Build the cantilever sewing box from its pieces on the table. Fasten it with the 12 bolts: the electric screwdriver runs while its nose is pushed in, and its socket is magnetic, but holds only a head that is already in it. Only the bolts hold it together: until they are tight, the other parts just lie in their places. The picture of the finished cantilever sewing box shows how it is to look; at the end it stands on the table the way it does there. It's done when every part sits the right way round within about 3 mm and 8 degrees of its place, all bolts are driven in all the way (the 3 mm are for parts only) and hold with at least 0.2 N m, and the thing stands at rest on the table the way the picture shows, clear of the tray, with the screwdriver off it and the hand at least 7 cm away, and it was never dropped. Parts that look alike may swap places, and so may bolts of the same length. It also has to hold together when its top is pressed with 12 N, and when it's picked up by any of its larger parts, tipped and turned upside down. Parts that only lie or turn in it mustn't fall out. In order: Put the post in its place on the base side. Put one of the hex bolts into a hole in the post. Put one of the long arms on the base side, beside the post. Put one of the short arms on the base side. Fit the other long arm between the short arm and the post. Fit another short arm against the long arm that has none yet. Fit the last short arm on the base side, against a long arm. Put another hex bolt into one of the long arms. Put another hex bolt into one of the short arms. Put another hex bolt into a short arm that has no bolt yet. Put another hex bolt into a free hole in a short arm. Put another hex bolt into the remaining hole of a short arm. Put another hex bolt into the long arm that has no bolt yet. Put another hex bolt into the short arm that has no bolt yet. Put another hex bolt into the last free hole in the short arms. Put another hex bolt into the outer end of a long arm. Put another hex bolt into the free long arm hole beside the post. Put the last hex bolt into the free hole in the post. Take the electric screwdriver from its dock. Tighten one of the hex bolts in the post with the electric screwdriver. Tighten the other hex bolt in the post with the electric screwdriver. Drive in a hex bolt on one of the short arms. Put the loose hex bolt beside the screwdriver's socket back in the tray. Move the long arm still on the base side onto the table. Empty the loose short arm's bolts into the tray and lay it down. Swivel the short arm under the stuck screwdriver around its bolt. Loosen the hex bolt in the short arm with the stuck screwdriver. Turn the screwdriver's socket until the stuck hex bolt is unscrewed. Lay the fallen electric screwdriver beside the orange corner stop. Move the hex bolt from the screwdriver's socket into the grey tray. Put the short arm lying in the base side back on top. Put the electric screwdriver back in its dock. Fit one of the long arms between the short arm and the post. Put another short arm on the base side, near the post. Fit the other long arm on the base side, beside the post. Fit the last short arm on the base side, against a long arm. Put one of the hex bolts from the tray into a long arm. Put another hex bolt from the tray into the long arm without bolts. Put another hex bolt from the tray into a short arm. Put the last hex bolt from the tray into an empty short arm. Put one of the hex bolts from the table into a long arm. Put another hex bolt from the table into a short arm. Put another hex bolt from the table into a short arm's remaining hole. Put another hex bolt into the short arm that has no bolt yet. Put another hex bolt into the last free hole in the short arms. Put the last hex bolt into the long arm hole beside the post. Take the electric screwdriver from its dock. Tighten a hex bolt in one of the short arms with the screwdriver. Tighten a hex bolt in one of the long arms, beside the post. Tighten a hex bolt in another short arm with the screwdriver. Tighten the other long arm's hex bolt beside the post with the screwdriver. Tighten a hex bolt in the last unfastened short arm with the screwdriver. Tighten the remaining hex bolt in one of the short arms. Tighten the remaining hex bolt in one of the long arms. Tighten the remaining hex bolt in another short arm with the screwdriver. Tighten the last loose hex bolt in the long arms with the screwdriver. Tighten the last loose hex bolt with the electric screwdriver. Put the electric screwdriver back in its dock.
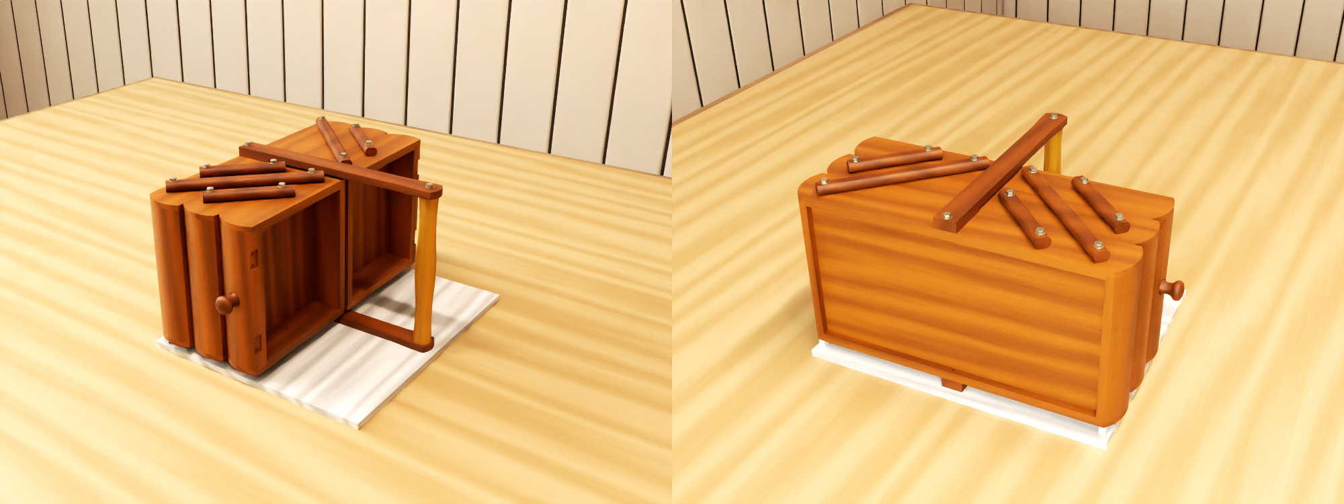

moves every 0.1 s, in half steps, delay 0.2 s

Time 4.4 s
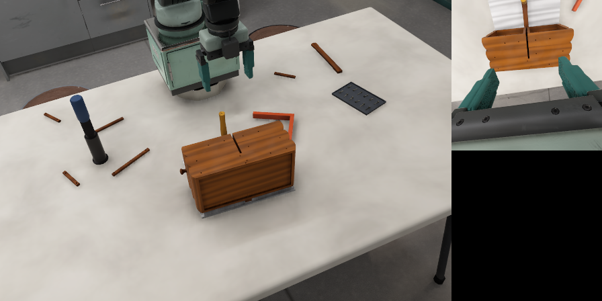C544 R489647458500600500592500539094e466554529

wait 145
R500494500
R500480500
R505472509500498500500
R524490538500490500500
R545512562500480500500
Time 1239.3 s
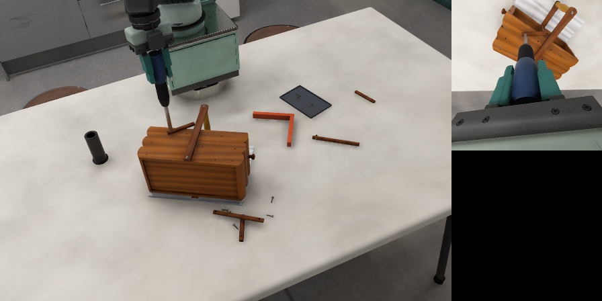C544 R449648468506599486584503554035e450547545

hold
hold
hold
hold
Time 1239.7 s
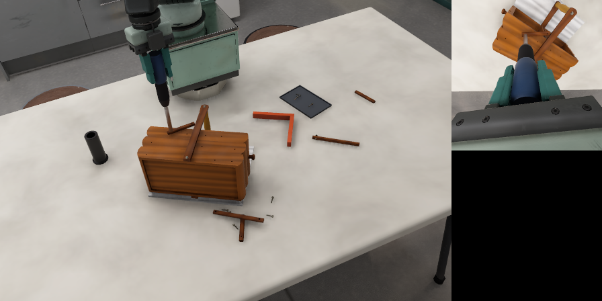C544 R449648468505599486584503553035e450547544

hold
hold
hold
hold
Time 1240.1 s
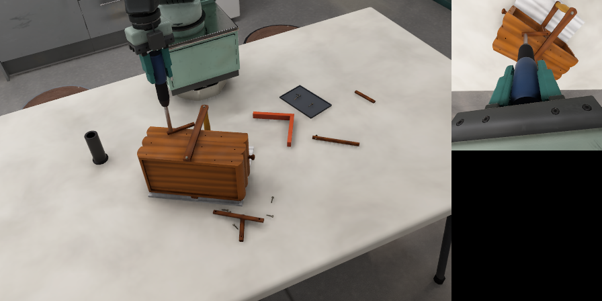C544 R449648468505599486584503554035e450547545

hold
hold
hold
hold
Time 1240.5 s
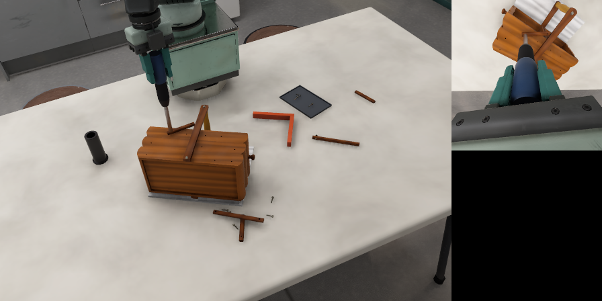C544 R449648468505599486584503553035e450547544

hold
hold
hold
hold
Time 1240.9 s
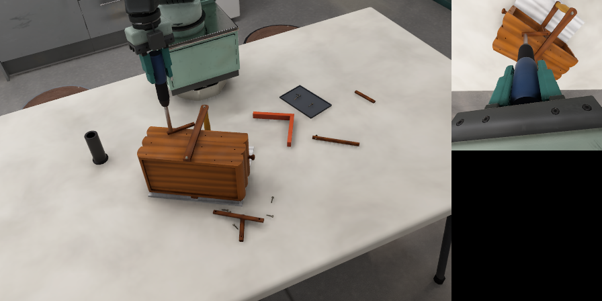C544 R449648468505599486584503553035e450547545

hold
hold
hold
hold
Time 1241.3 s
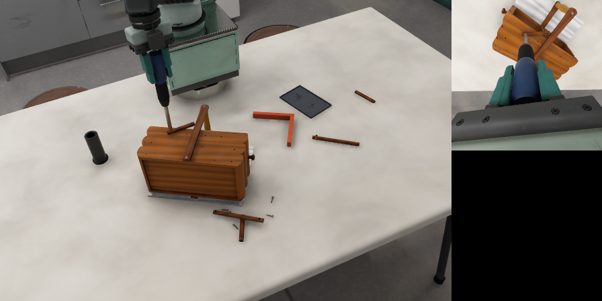C544 R449648468505599486584503553035e450547545

hold
hold
hold
hold
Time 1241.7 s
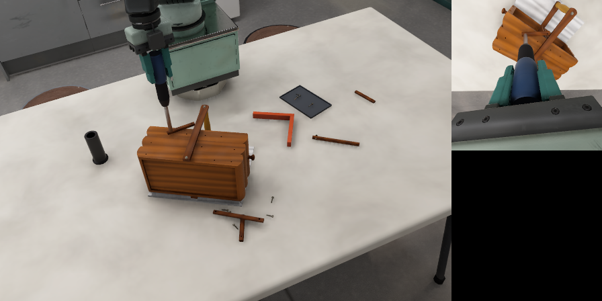C544 R449648468505599486584503553035e450547545

hold
hold
hold
hold
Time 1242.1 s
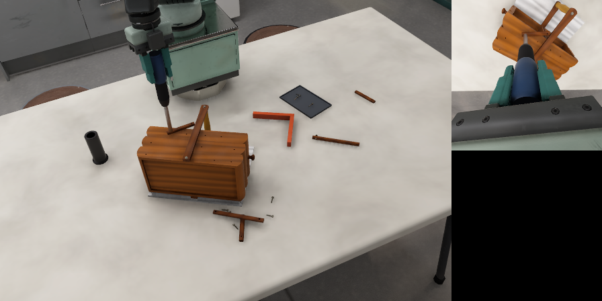C544 R449648468505599486584503553035e450547545

hold
hold
hold
hold
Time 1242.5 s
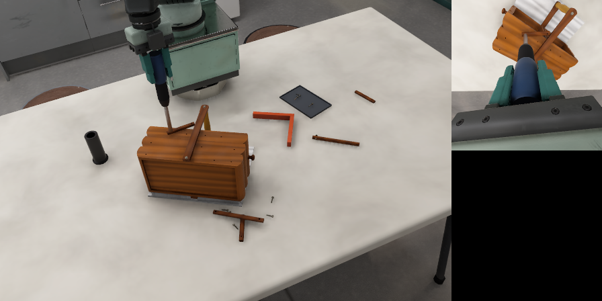C544 R449648468505599486584503553035e450547545

hold
hold
hold
R501502499
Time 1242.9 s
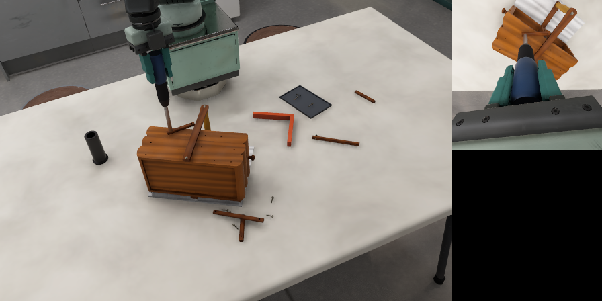C544 R449648468505599486584503553035e450547545

hold
hold
hold
hold
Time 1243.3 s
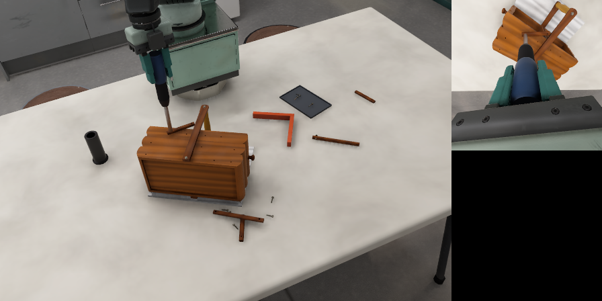C544 R449648468505599486584503553035e450547545

R500500500
hold
hold
hold
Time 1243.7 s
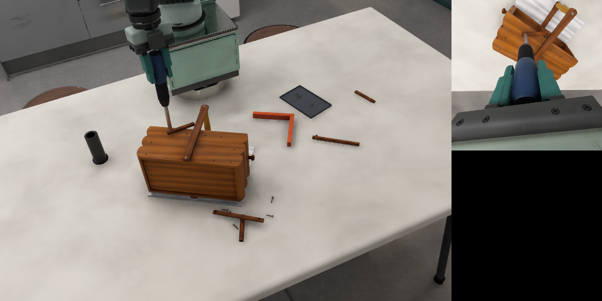C544 R449648468505599486584503553035e450547545

hold
hold
hold
hold
